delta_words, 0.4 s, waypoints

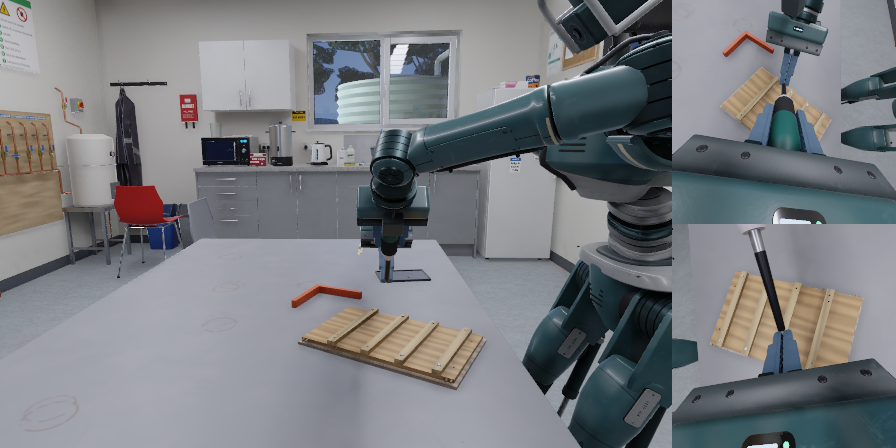R 103 282 875, -5 80 -60, -100 0 7, 2. L 93 172 750, 6 70 71, 100 0 -8, 30. Base. Camera 404, 0 19 98, 100 1 0

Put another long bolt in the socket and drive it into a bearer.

R up 2 near 2 tipaway 0 close 1 L right 1 down 5 away 6 tipaway 0 close 30 B500500500
